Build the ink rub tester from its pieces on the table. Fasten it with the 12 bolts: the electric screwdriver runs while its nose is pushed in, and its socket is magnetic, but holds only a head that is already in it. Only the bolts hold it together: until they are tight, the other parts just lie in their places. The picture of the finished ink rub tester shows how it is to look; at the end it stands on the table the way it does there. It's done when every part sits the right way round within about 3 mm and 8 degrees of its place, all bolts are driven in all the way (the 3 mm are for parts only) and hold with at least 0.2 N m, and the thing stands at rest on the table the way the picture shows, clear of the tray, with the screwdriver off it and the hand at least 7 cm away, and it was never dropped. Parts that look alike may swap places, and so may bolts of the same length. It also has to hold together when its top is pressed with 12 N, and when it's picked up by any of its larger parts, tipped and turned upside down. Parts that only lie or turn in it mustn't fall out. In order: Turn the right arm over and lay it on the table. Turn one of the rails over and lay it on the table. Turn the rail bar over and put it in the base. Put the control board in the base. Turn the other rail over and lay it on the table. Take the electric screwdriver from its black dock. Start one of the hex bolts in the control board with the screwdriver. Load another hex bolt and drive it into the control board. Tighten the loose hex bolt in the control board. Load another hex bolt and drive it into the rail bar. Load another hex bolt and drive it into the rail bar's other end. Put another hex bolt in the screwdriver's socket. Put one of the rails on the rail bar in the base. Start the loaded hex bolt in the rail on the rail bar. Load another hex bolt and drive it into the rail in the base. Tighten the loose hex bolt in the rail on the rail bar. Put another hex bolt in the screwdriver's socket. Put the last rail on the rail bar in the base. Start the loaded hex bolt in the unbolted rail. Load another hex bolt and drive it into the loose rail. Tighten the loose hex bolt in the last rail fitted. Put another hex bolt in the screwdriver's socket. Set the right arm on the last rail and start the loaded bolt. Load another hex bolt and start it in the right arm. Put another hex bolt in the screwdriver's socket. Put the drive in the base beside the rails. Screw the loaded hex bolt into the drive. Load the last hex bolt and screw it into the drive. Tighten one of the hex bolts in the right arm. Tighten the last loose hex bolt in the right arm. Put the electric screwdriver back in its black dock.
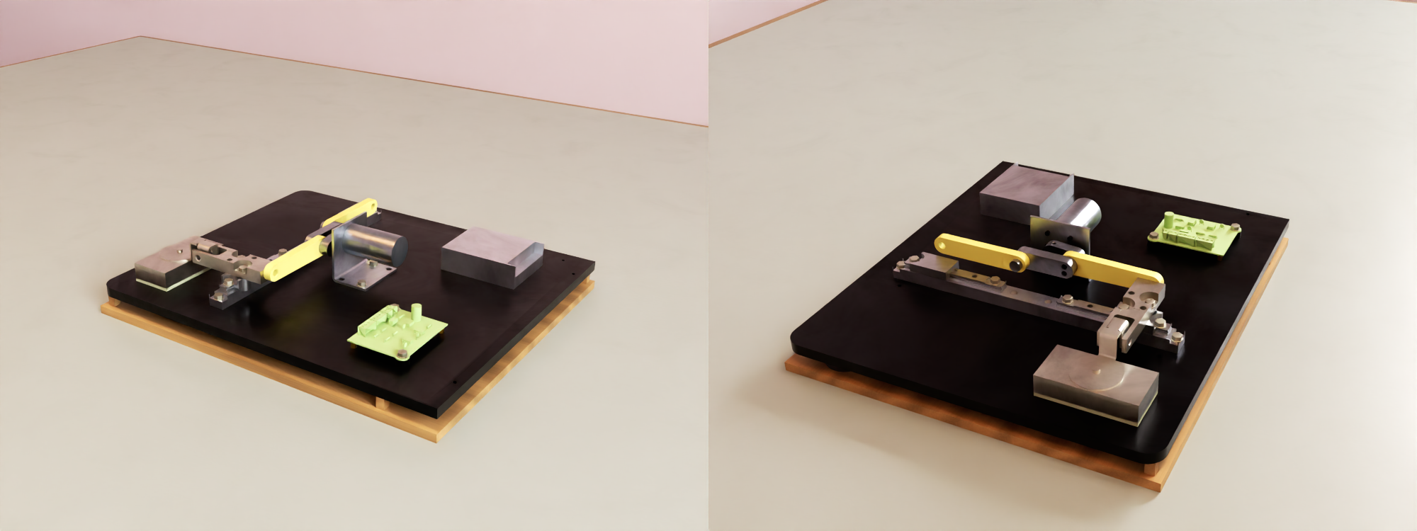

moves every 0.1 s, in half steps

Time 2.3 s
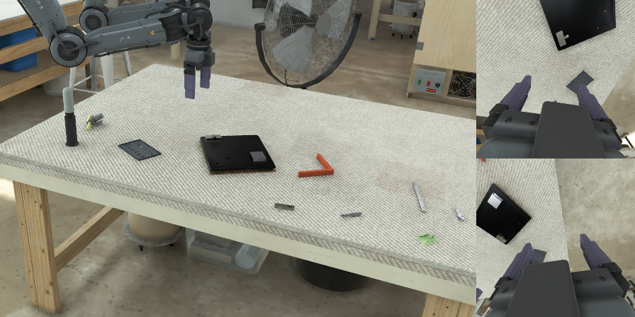C527 R476641628499600499464499407094e392603608 L469648730503600500470501405094e381610721

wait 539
E499500
E486499
E461498
E429496
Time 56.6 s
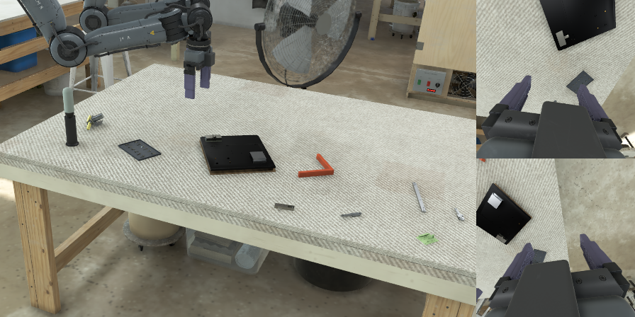C527 R476641628499600499464499407094e392603608 L469648730503600500470501405094e381610721

E397494
E372492
E357491
E354491
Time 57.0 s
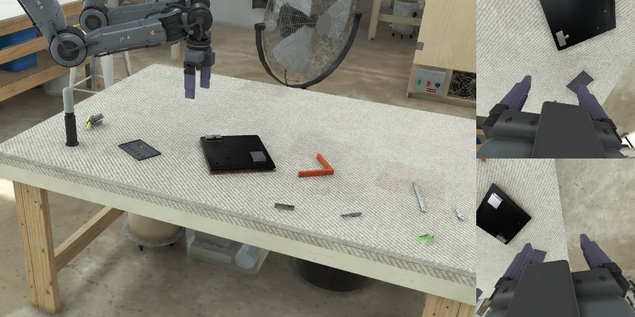C527 R476641628499600499464499407094e392603608 L469648730503600500470501405094e381610721

E363492
E384493
E414495
E449497
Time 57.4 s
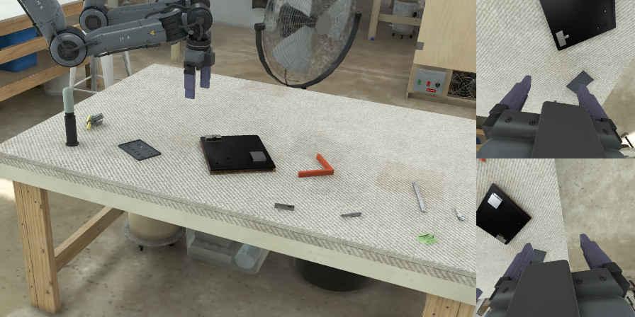C527 R476641628499600499464499407094e392603608 L469648730503600500470501405094e381610721

hold
hold
hold
hold
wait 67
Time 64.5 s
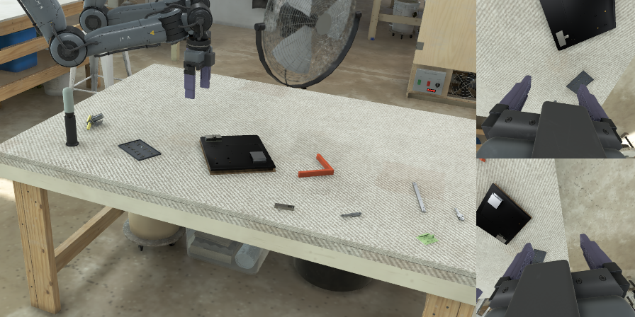C527 R476641628499600499464499407094e392603608 L469648730503600500470501405094e381610721

B504502504
B513505511
B524509520
B534513528
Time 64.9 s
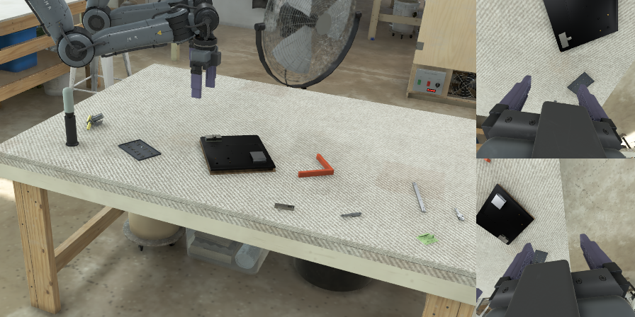C527 R483641632499600499467499406094e399603609 L472648733503600500473501404094e385610721

B542517536
B549520542
B555522547
B558524550
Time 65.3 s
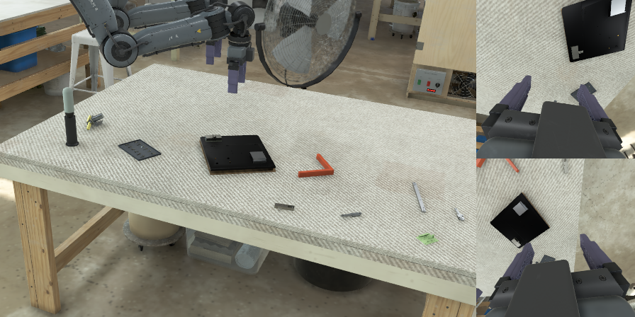C527 R509641648499600499479499402094e428603615 L486648747503600501486501401094e400610724

B560525551
B559524550
B557523549
B552521545
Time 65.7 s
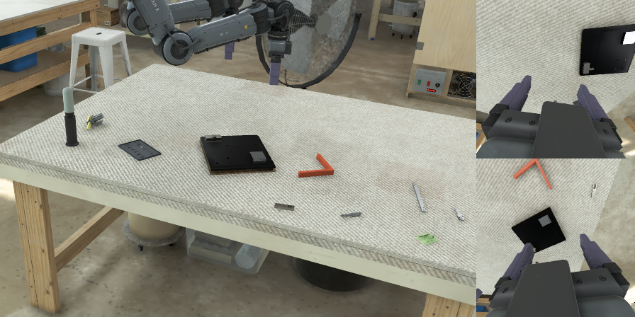C527 R538641672500600499494499400094e463603627 L500648766503600501501501400094e419610731

B546519540
B539516534
B530512526
B520508517
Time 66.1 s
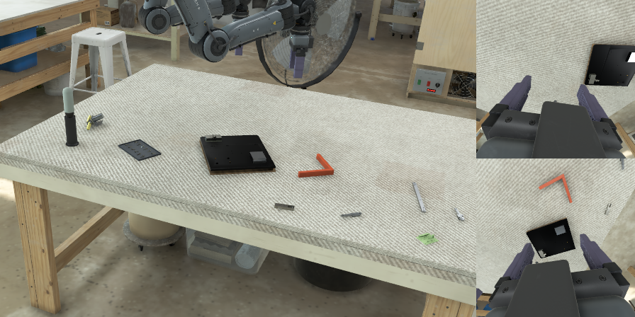C527 R555641691500600499505499400094e486603638 L508647781503600502512501401094e430610737

B510503508
hold
hold
hold
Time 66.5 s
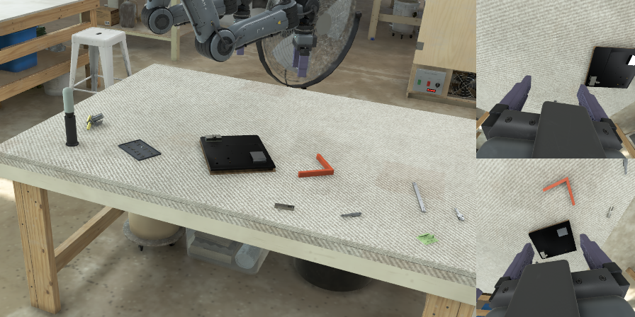C527 R557641693500600499506499400094e489603640 L508648782503600502513501401094e432610738

hold
hold
hold
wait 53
R500506494500498500500
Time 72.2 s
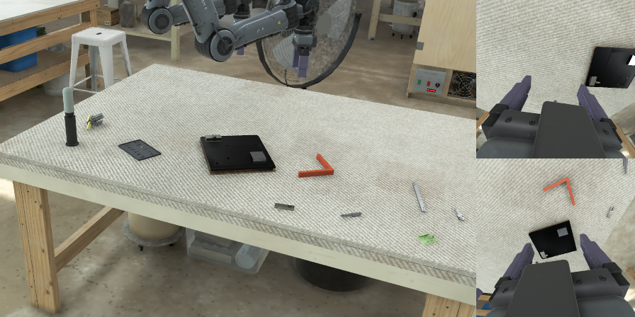C527 R557641693500600499507499400094e489603640 L508648783503600502513501401094e432610738

R499514484500492500500
R498528470500486500500
R498540456500478500500
R497554442500472500500
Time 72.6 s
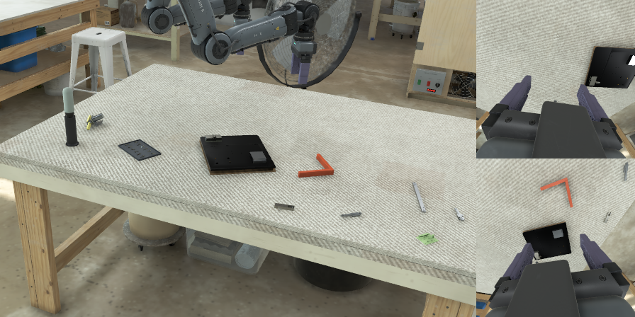C527 R557647687500600499517499401094e485605637 L508648783503600502513501401094e432610738

R493564433500468500500
R492568427500468500500
R492570423500468500500
R494570423500466500500
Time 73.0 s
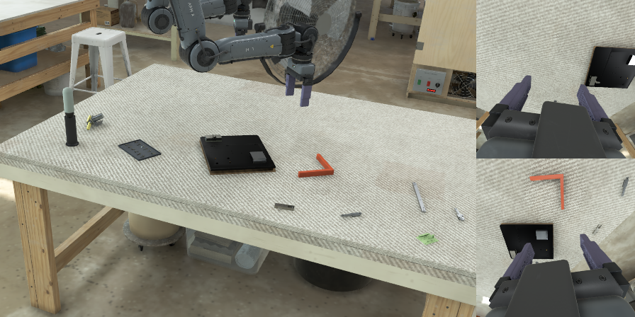C527 R556662671500600499541499409094e477609630 L508648783503600502513501401094e432610738

R498570426500466500500
R498570426500466498500
R496570425500468498500
R494572425500468500500
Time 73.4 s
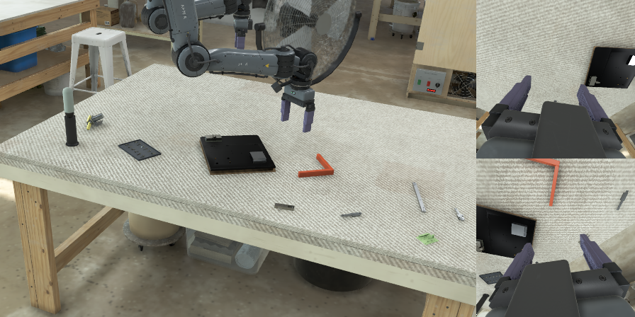C527 R555678654500600499563499422094e472610623 L508648783503600502513501401094e432610738

R496572427500466500500
R492570427500466500500
R488568425500468500500
R490566425500468500500
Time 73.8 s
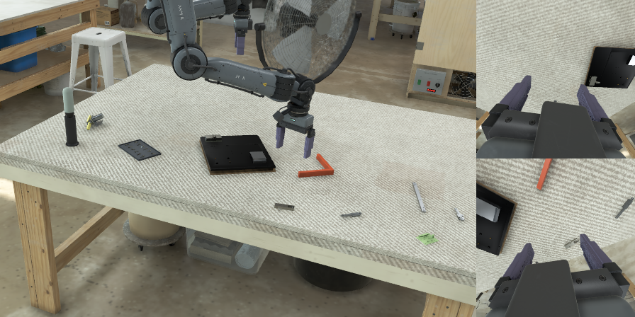C527 R554694638500600499581500441094e472610616 L508648783503600502513501401094e432610738

R496566425500466498500
R498566426500468498500
R494566423500468500500
R494560429500470500500
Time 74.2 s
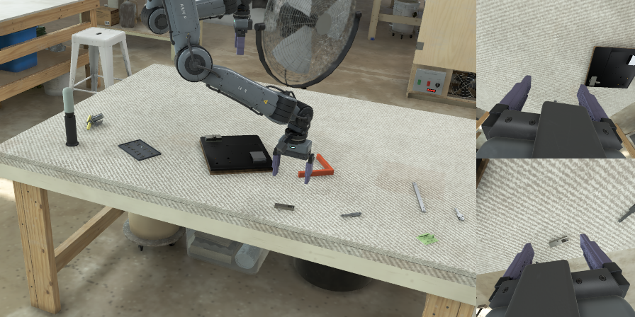C527 R553709621501600500593499464094e477608606 L508648783503600502513501401094e432610738

R491552439500472500500
R496538457500480500500
R500524476500488500500
R501512490
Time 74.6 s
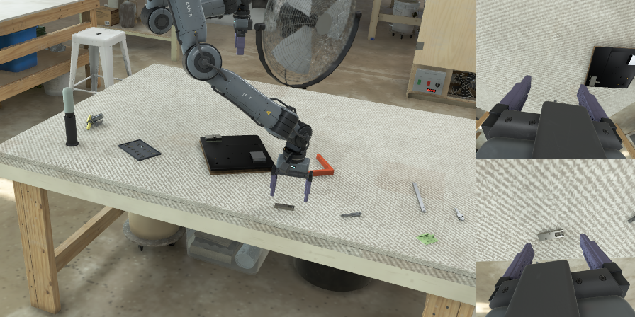C527 R552717611500600500598500479094e482606601 L508648783503600502513501401094e432610738

hold
hold
R500500500
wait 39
R496502502500498500500
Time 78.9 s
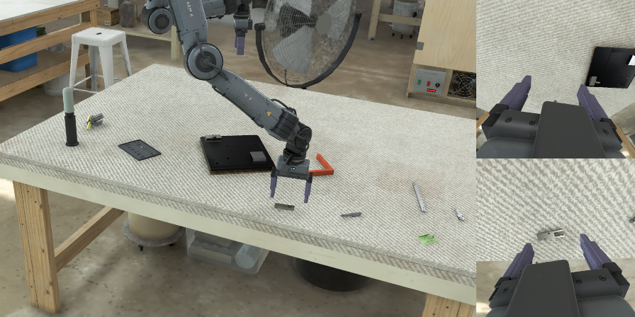C527 R552718611501600500598499479094e483606601 L508648783503600502513501401094e432610738

R489506507
R487516509500498500482
R491530509500498498500
R496534506500498498476
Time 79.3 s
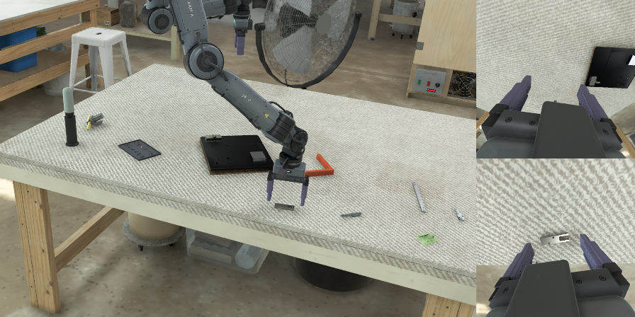C527 R550723613501600500598499481094e483606602 L508648783503600502513501401094e432610738

R498530502
R500520500
R500512498
R500508500
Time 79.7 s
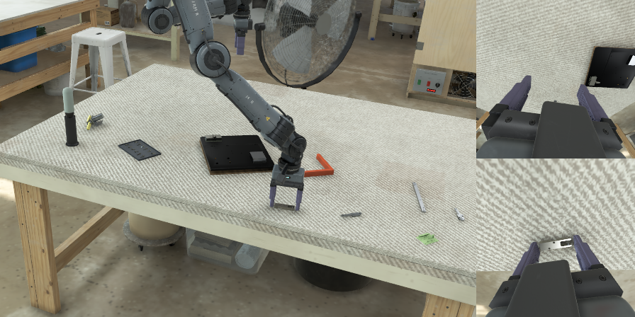C527 R550727613501600500598499481070e487605605 L508648783503600502513501401094e432610738

R500504500
R500504500
R496504500
R496502502500500500460
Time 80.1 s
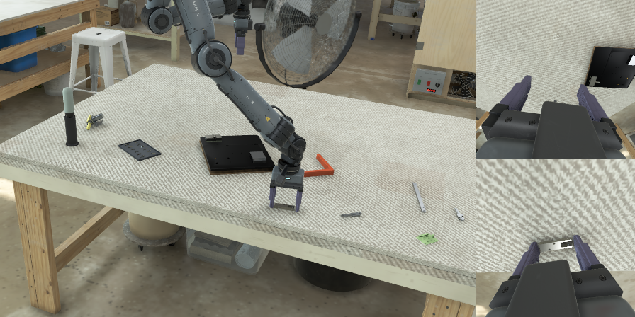C527 R550728613501600500598499481070e488605605 L508648783503600502513501401094e432610738

R498502502500500500460
R500500500500500500460
hold
R500500500500500502460
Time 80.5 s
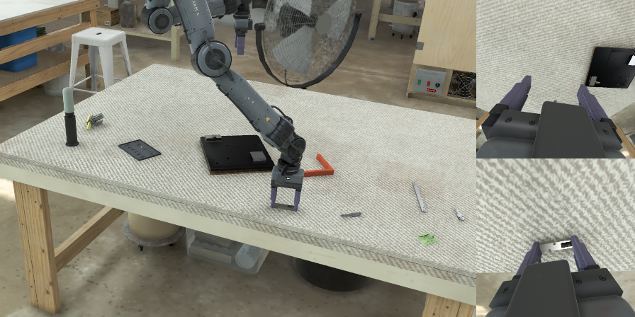C527 R550728613501600500598499481061e488605605 L508648783503600502513501401094e432610738

R498502500500500502490
R500502500500500500490
R500502500500500500490
hold
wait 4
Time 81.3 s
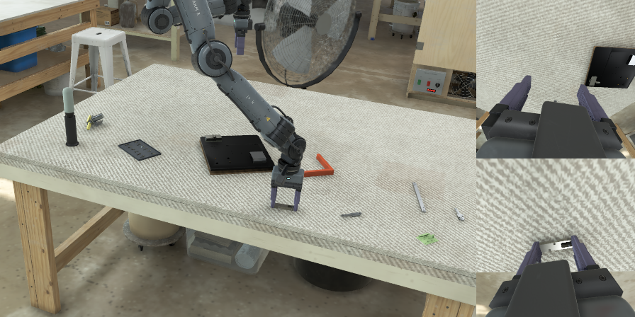C527 R550728613501600500598499481061e488605605 L508648783503600502513501401094e432610738

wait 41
R498496500 L500504502502500500500
R498486500 L498516504506502499500
R500470502500498498500 L495532508512504495500
R501454506500496494500 L493552515523506490500
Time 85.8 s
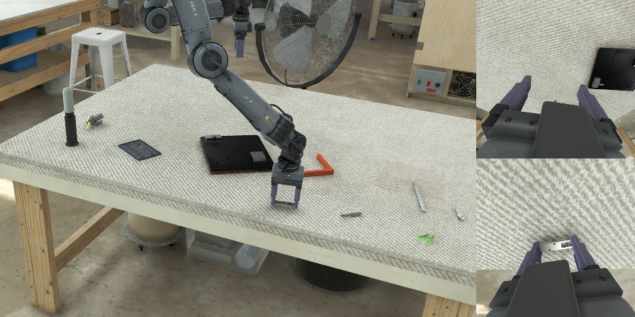C527 R550724613501600500598499482061e484606603 L508651784505600507512506401094e429609738

R501448518505490484500 L492568521529510486500
R503450538510478473500 L492576519531514485500
R506452553513470463500 L497574514532516481500
R507454563516466457500 L501566506528520478500
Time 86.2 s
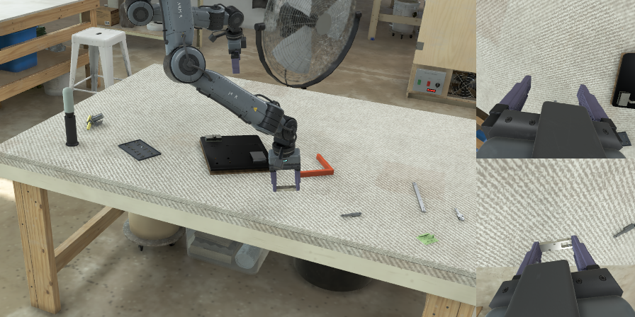C527 R551713621520598507598481496061e469607595 L506668788517594528504528404094e413603747

R505456565518466455500e437494465 L506556499522524480500
R507452565518466453500 L511548491518526479500
R507450567518466453500 L515536485514528479497
R507448567516466453500 L520524478510532479500
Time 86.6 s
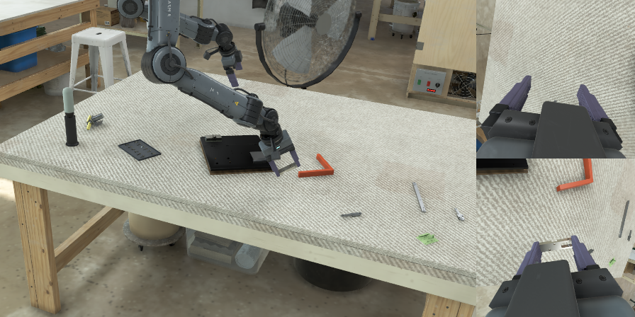C527 R554702636547584527584448515061e457605588 L508679786537586536492542409094e406600752

R504448569516466453500 L526514472506536480493
R501450566516466455500 L527506464502538480500
R499450566518466455500 L532496456496542480490
R500448568518464455500 L536488451492546481500
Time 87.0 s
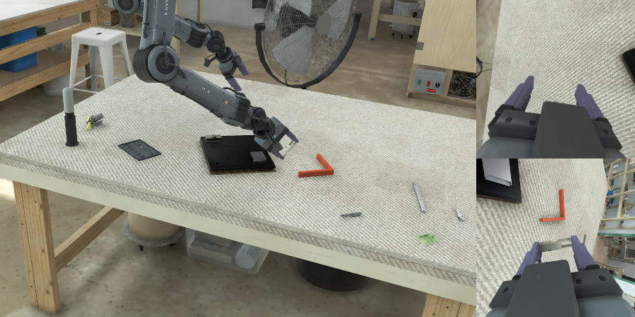C527 R555689652562560551556421526061e454604584 L513680778558578523473546415084e403596757

R500448572516466455500 L537480447489548483497
R498448570516466455500 L537472437485550485500
R494448570516466455500 L538466431481554484496
R494446568516466455500 L538462429481554484500
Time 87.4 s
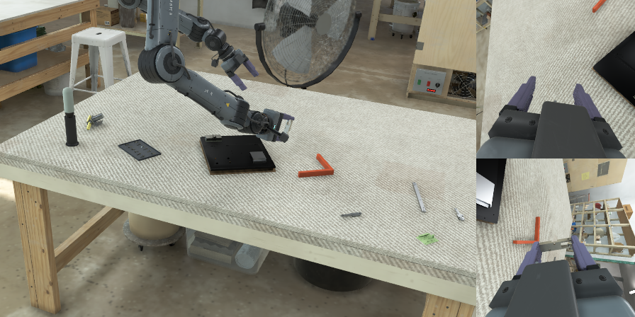C527 R554677668561531573518405526061e458604585 L521674765570570491448543426077e404594769

R492446568518466457500 L536462431483554485497
R489448563516466457500 L538462433483554485500
R489450563516466455500 L540460435481554484497
R487446563516464455500 L536460435481556484500e578506551
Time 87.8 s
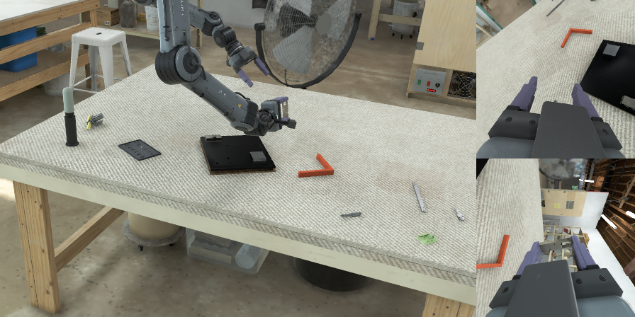C527 R551664684546503589480403513061e470605588 L528666750567559454427542446071e415593783

R487444561516464455500 L534460435483554485496
R485448557516466457500 L532460432483554487500
R485452555515468459500 L530460434483554487497
R486456549513470461500 L529460436483554485500
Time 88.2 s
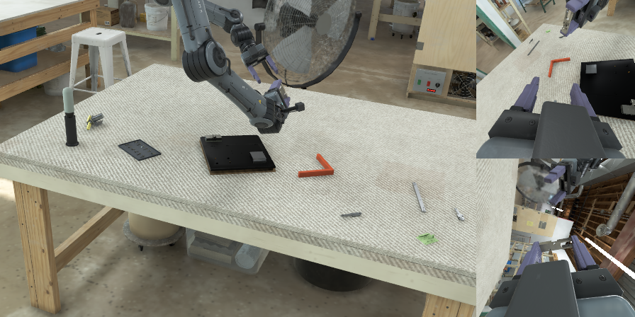C527 R547651697519481596448415493061e486603595 L534658736547544424415545473064e435595791

R489466539511474469500 L528460434483554485497
R494478526508484481500 L529458438483554485500
R495488516503492488500 L527460440483554485497
R496496506500496496500 L523466442483550487500e645474488
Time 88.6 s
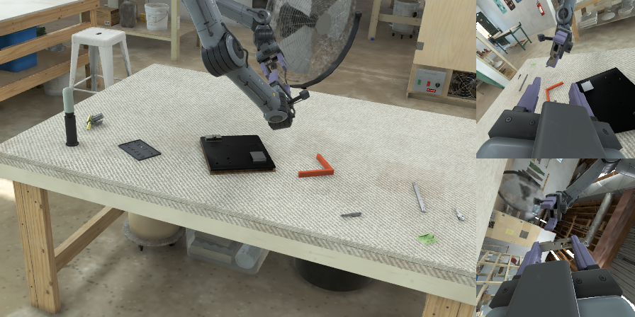C527 R544645703502473596436426481061e496600600 L540650723517529406416554502058e463594791

L519476445487540489500e624466486
L512488451495526492500
L502500454498512496500e539492487
R498502500500500500500 L497506464498504500500
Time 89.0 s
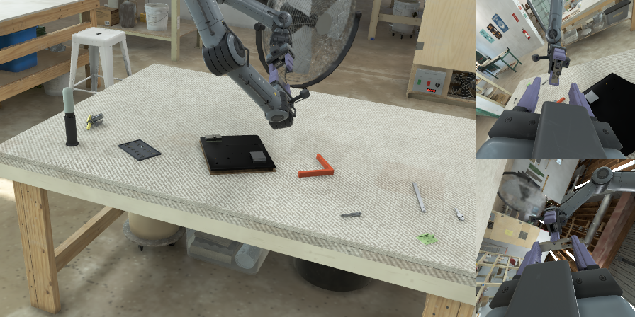C527 R544645703501473596436426480061e497600601 L543647712498522403421560515058e482589788

R500500500 L500504478
L501502490
hold
hold
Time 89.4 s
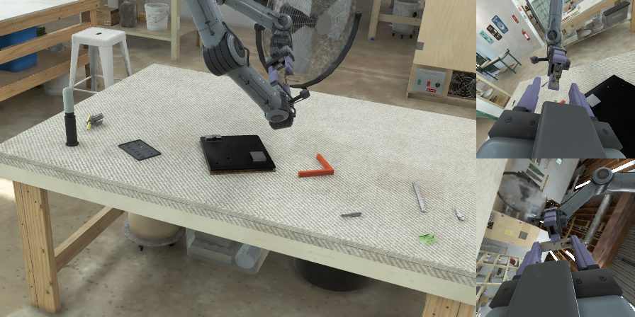C527 R544645703501473596436426480061e497600601 L542647709497522402421560515058e482590787

hold
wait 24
L500500498500500500490
L501502492
L499504484500500500471
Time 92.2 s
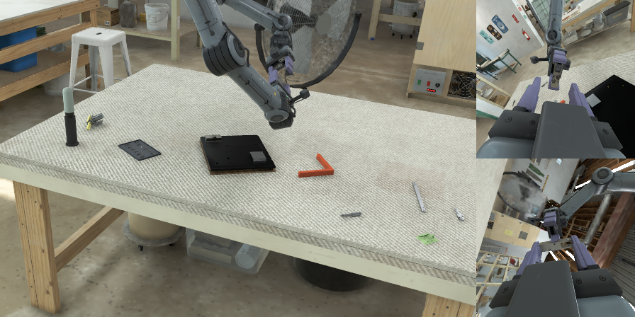C527 R544645703501473596436426480061e497600601 L542647709498522402421560515058e482590786

L496506474
L495506467498500502481
L494506473
L498506482
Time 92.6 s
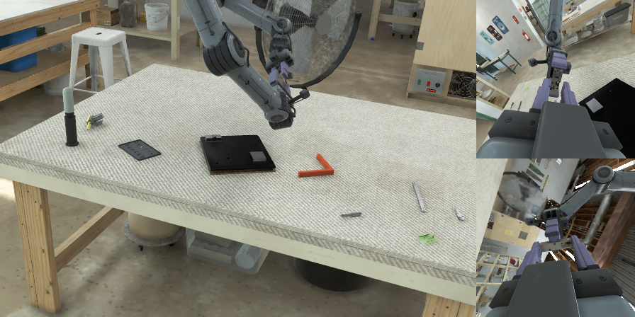C527 R544645703501473596436426480061e497600601 L542649703497521402421559515026e482592784

L499504486
L501502488
L501500492
hold
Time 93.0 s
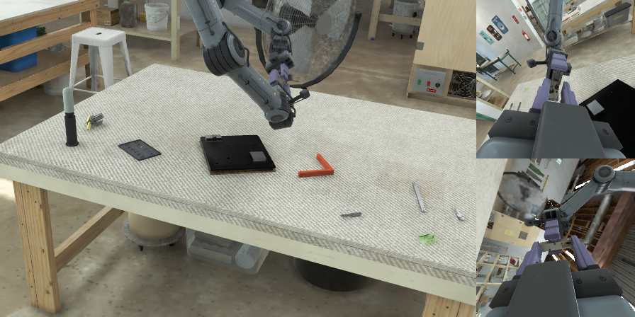C527 R544645703501473596436426480061e497600601 L541649700497521402421559515026e482593782

L500500500
L500502500500500500474
hold
hold
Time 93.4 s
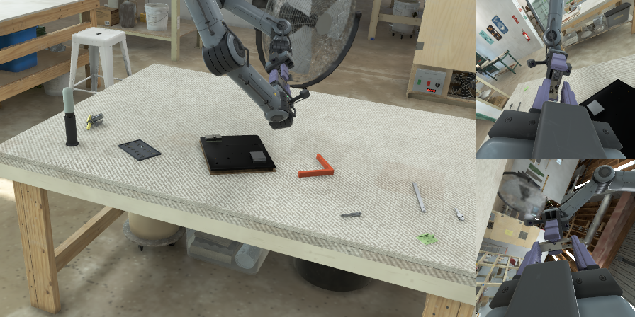C527 R544645703501473596436426480061e497600601 L541650700497521402421559515026e482593782

hold
hold
L498500500
hold
